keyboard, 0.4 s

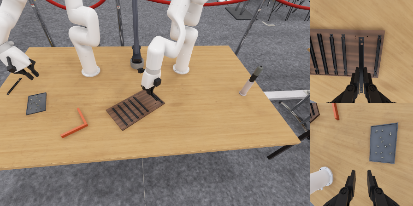R -648 611 688, 41 91 -10, -86 35 -37, 26. L 9 657 644, -7 100 2, 74 4 67, 9. Camera 1514, 4 77 64, 100 -6 0

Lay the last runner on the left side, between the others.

R> a89 f30 w16 i5 e9 j10 L> d3 f38 w10 k1 e1 l3 x9
